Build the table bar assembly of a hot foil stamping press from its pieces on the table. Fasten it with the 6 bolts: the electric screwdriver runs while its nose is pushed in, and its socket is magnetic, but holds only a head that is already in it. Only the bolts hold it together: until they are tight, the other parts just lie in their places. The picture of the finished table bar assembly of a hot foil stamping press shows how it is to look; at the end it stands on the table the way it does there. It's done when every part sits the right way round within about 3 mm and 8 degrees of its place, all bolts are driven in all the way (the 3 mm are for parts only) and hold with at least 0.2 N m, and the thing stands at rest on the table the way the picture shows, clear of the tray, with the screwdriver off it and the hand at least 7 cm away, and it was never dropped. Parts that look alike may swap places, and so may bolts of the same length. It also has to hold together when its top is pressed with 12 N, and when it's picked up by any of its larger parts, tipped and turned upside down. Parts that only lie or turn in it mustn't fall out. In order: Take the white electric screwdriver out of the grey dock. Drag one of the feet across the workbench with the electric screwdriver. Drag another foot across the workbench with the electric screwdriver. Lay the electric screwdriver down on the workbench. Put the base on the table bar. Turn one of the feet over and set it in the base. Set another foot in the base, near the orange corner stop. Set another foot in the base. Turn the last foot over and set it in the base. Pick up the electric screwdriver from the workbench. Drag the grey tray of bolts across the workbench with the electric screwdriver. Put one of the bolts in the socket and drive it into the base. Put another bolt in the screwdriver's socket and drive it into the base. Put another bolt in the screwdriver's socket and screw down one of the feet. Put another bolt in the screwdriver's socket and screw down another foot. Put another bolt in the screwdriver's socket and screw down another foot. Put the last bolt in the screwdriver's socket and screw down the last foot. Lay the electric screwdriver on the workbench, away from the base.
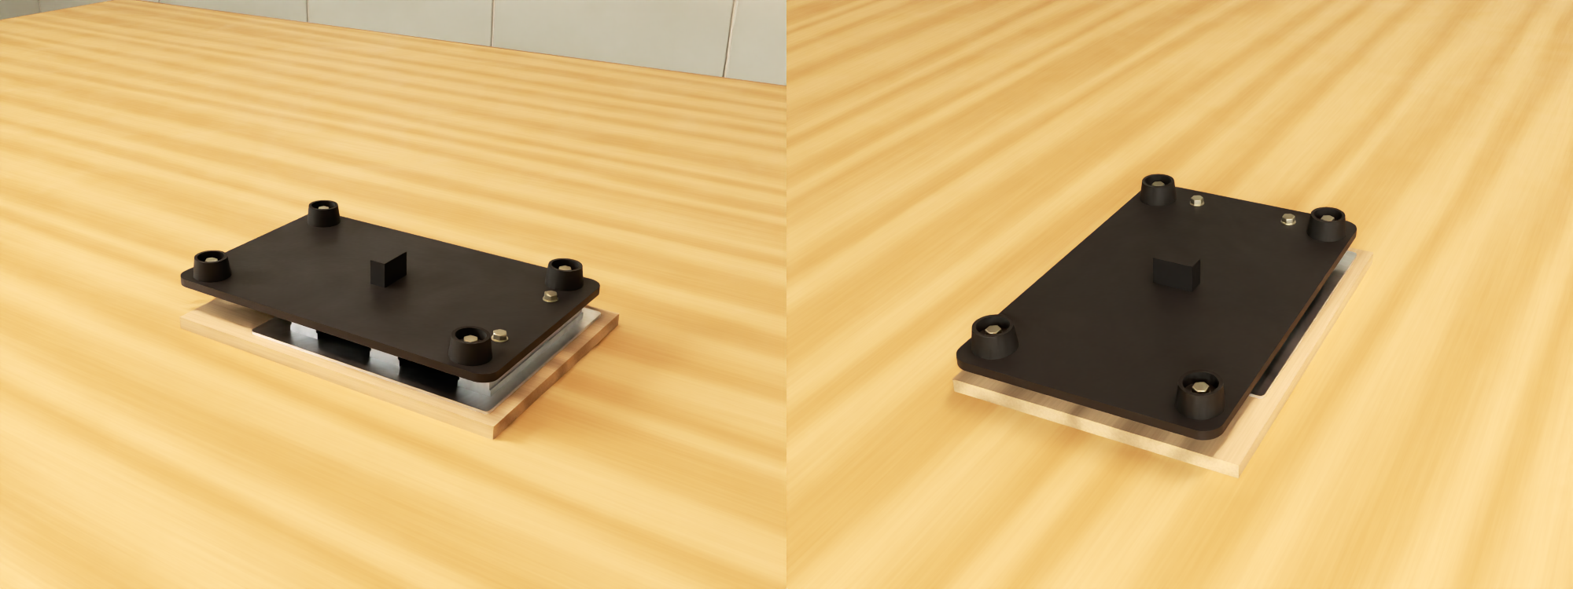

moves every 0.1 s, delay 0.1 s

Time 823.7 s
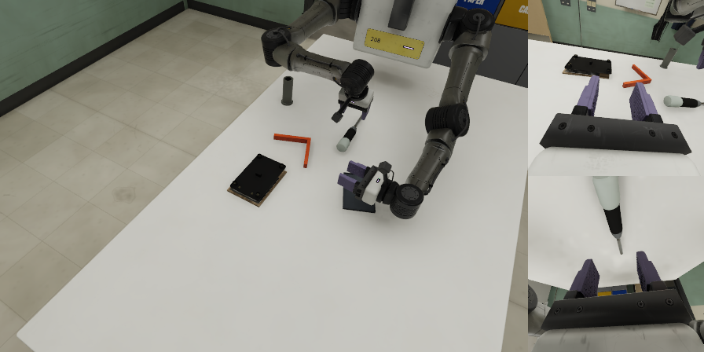C548 R579680487520593532414500552060e516647533 L560684424419499559559501581050e643670463

hold
hold
hold
hold
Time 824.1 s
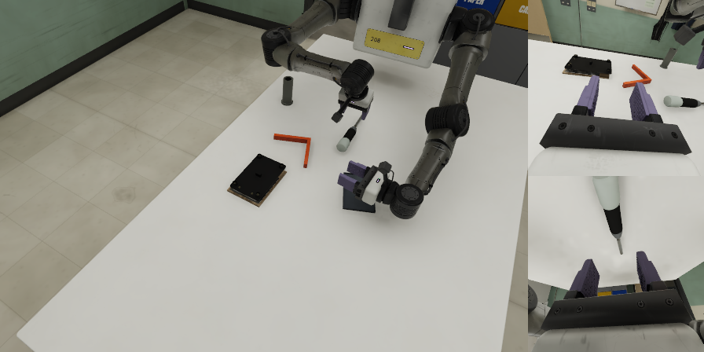C548 R579680487520593532414500552060e516647533 L560684424419499559559501581050e643670463

hold
hold
hold
hold
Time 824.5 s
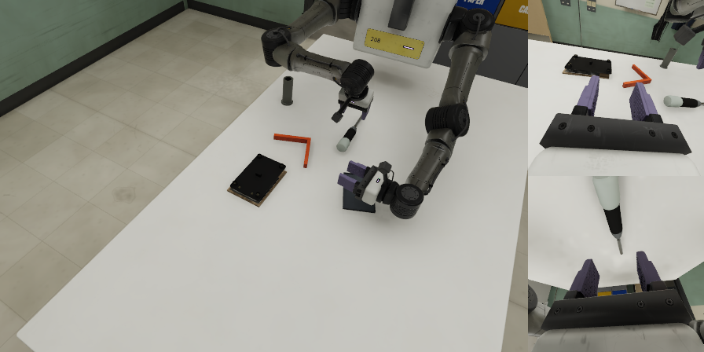C548 R579680487520593532414500552060e516647533 L560684424419499559559501581050e643670463

done
